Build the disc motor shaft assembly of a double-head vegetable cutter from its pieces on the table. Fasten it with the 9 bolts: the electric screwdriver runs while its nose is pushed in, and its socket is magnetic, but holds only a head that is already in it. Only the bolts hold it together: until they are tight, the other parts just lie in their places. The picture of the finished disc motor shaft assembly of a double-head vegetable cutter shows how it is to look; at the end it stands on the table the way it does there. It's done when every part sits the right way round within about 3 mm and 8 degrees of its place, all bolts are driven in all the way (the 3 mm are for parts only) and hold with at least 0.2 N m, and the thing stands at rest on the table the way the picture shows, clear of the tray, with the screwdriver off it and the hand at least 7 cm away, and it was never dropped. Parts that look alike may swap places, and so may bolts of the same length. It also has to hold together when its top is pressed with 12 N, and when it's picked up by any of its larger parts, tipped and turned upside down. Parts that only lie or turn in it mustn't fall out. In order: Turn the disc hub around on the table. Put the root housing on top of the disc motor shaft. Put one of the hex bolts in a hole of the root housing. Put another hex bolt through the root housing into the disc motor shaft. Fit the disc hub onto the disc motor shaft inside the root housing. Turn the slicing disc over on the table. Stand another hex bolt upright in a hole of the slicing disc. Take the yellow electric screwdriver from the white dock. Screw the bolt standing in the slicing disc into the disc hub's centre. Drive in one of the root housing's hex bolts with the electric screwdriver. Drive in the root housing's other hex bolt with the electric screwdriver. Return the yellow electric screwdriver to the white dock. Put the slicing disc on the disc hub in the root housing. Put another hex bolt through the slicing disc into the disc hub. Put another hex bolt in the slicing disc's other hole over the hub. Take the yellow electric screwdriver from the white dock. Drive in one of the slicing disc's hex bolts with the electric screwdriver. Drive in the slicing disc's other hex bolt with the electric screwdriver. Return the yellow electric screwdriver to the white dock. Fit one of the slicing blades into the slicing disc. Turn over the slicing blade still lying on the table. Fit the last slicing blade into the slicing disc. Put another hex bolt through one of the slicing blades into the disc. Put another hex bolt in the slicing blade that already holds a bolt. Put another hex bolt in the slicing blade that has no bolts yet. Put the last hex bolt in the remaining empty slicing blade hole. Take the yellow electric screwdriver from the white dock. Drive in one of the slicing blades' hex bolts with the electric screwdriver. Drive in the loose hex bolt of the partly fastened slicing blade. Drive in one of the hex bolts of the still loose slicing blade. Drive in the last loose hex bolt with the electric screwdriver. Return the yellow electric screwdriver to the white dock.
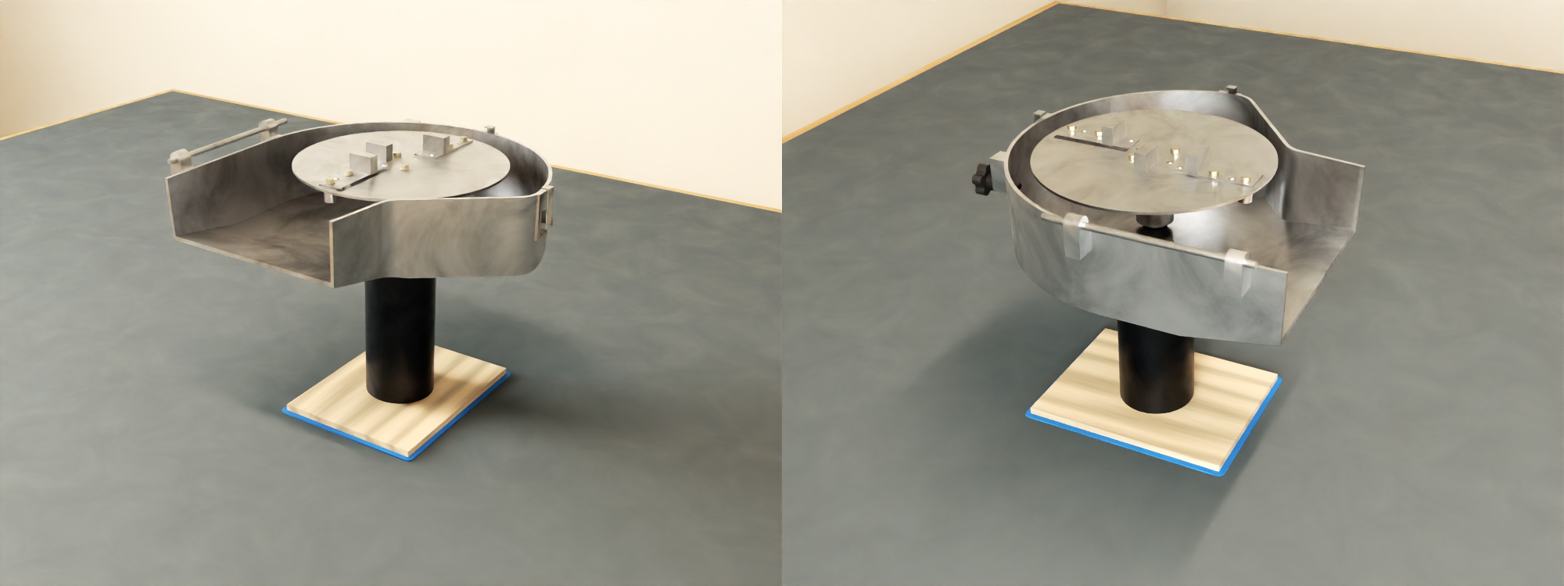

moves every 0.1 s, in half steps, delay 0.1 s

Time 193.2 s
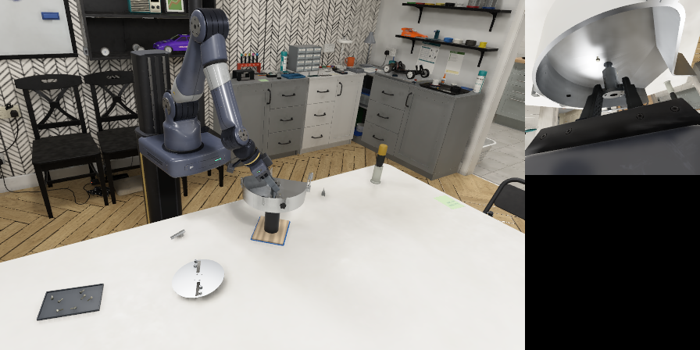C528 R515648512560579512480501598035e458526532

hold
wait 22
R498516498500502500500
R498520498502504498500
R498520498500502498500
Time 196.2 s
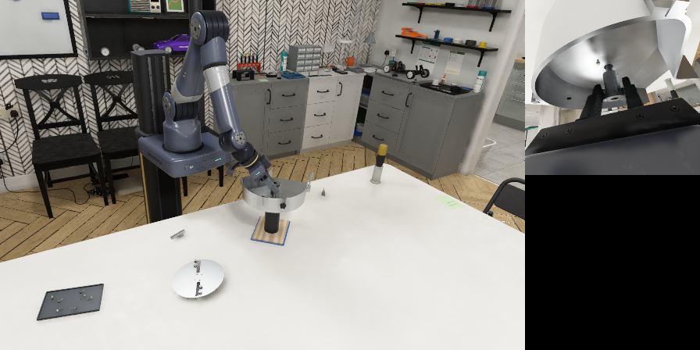C528 R515650512563577511481501598035e458527531

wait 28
R498512498
R498510498
R498506498
R498504498
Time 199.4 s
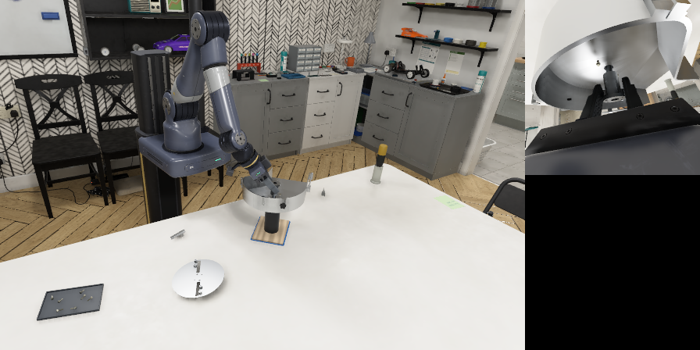C528 R515650512563577512481501598034e458527530

R498500498
R498498500
R498496500
hold
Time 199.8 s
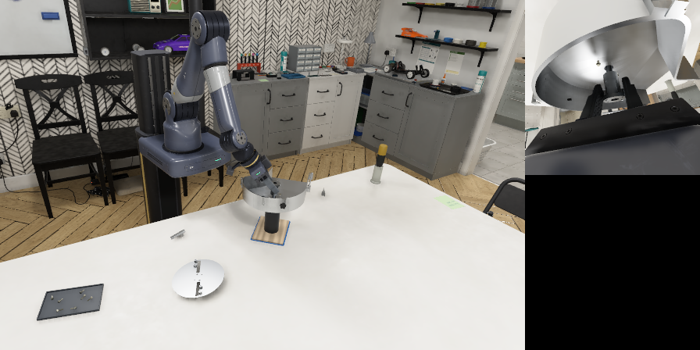C528 R515650512562578511481501598034e458527531

R498494498
hold
R496492499
hold
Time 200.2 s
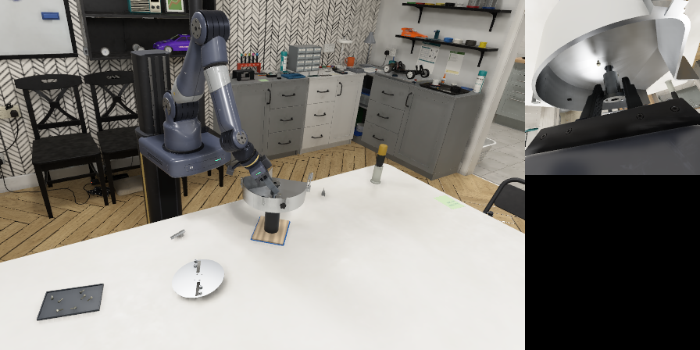C528 R515650512561578511481501598034e458527531

hold
hold
hold
hold
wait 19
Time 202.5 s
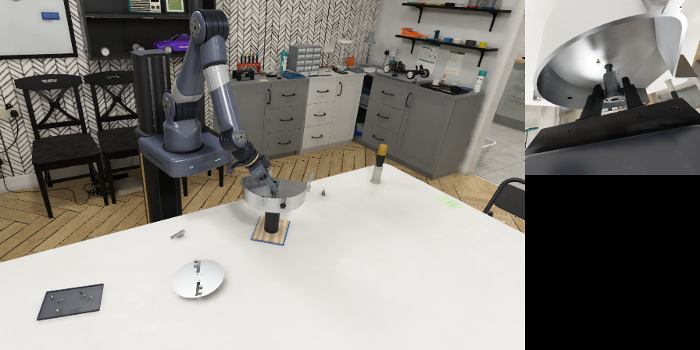C528 R515649512562578511481501598034e458526531

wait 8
R498498498500502500500
R498498498498504498500
R500500500
R500504500
R500506500
